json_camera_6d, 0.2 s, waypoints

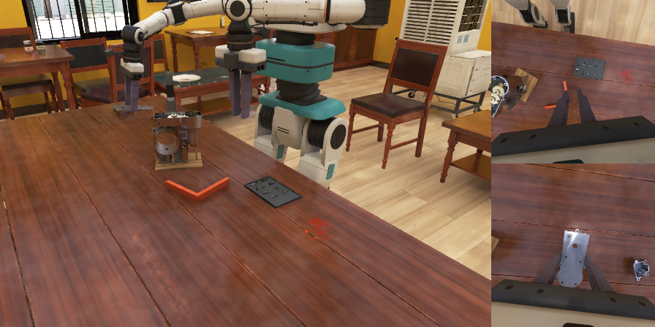R -438 -222 1444, -14 91 39, -54 -40 75, 58. L -14 -137 1004, 0 89 45, 78 28 -56, 21. Base. Camera 553, 1 -90 -44
{"right": {"position": [-0.438, -0.222, 1.444], "rotation": [-0.834, 0.106, -0.542, -0.535, -0.396, 0.746], "gripper": 0.058}, "left": {"position": [-0.014, -0.137, 1.004], "rotation": [0.624, -0.350, 0.699, 0.782, 0.279, -0.558], "gripper": 0.021}, "base": [0.000, 0.000, 0.000]}

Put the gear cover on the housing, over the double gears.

{"right": {"position": [-0.409, -0.229, 1.407], "rotation": [-0.864, 0.106, -0.492, -0.491, -0.396, 0.776], "gripper": 0.048}, "left": {"position": [-0.014, -0.137, 1.004], "rotation": [0.624, -0.350, 0.699, 0.781, 0.280, -0.558], "gripper": 0.021}, "base": [0.000, 0.000, 0.000]}
